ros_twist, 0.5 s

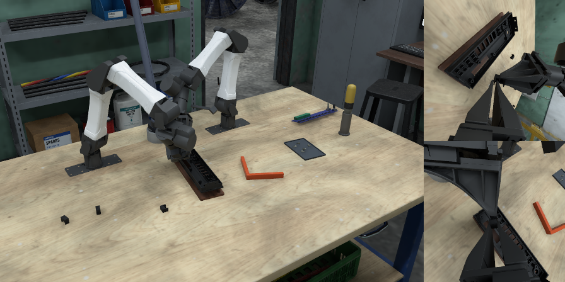R 265 -33 115, -35 57 -75, 56 76 32, 13. L 240 -10 115, 57 -50 -65, 34 -57 74, 6. Camera 1456 -687 853, -74 48 -48, 54 84 0

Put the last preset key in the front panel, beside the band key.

right_twist: {linear: {x: 0.000, y: 0.000, z: 0.000}, angular: {x: 0.00, y: 0.00, z: 0.00}}
right_gripper: {position: 0.028}
left_twist: {linear: {x: 0.001, y: 0.000, z: 0.000}, angular: {x: 0.00, y: -0.01, z: 0.01}}
left_gripper: {position: 0.000}
